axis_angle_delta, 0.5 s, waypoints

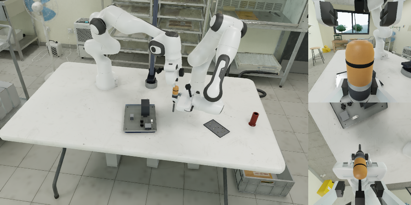R 459 192 342, 3 15 -99, -98 21 0, 54. L 460 200 239, -21 -98 6, -98 21 0, 35. Camera 1648 196 1075, -80 -8 -60, -13 99 4

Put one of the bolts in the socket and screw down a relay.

right position: 0.1 0.8 -4.6; rotation: 0.42 0.10 -0.90 0.3; gripper: 5.2
left position: -0.1 0.0 0.0; gripper: 2.5
